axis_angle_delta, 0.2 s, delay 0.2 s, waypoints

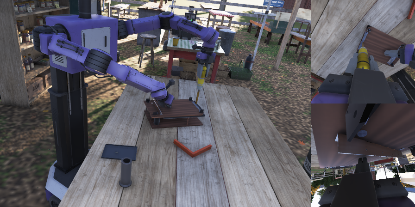R 489 197 92, -2 74 -67, -100 -3 0, 2. L 604 324 273, 0 0 -100, -48 -88 0, 34. Base. Camera 1014 -883 685, -44 78 -45, 84 53 10

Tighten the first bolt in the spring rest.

right position: 0.1 0.1 -0.1; rotation: -0.85 -0.13 0.52 0.5; gripper: 0.0
left position: 3.2 -2.7 -0.3; rotation: -0.62 -0.79 -0.02 0.4; gripper: 0.0
base: 0.0 0.0 0.1
